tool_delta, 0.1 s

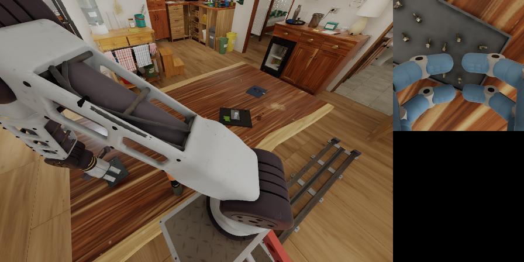R -409 617 245, 3 99 11, 95 1 -31, 8, tips 18 -12 130, 18 11 130, -18 11 130, -18 -11 130. Base. Head -34 50. Camera 1408, 0 77 64, 100 0 0

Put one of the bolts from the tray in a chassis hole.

R500500502500500500501t500500500i500500500m500500500r500500500 B500500500 E500500
